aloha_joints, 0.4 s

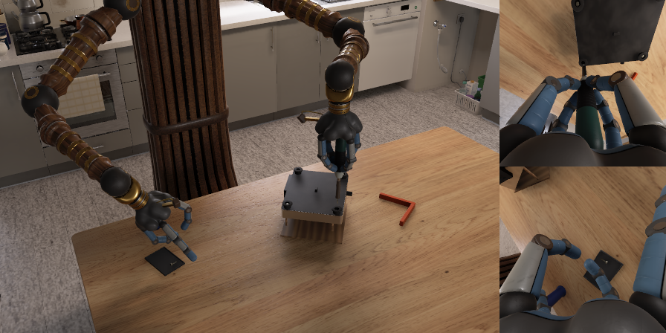R joints 68 61 -104 84 96 -62 103, 653 -297 878, 3 57 -82, -2 -82 -57, 16, tips 0 -18 163, 146 0 158, 0 18 163, -146 0 158. L joints 30 73 -83 76 70 -94 43, 805 166 1062, 1 3 -100, -100 2 -1, 23, tips 0 22 178, 15 -4 177, -7 -21 177, -28 7 177. Torso joints 487. Base. Camera 1850 -609 1832, -78 36 -51, 44 90 -4
[0.521, 1.280, -1.442, 1.323, 1.226, -1.633, 0.756, 0.12, 0.000, 0.022, 0.178, 0.015, -0.004, 0.177, -0.007, -0.021, 0.177, -0.028, 0.007, 0.177, 1.184, 1.063, -1.809, 1.472, 1.678, -1.087, 1.789, 0.08, 0.000, -0.018, 0.163, 0.146, 0.000, 0.158, 0.000, 0.018, 0.163, -0.146, 0.000, 0.158, 0.487, 0.000, 0.000, 0.000]

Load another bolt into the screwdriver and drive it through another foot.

[0.522, 1.281, -1.441, 1.325, 1.226, -1.635, 0.757, 0.04, 0.005, 0.001, 0.164, -0.007, 0.002, 0.163, -0.008, 0.016, 0.150, 0.011, -0.003, 0.148, 1.150, 1.143, -1.887, 1.554, 1.520, -1.037, 2.227, 0.08, 0.000, -0.018, 0.163, 0.146, 0.000, 0.158, 0.000, 0.018, 0.163, -0.146, 0.000, 0.158, 0.487, 0.000, 0.000, 0.000]
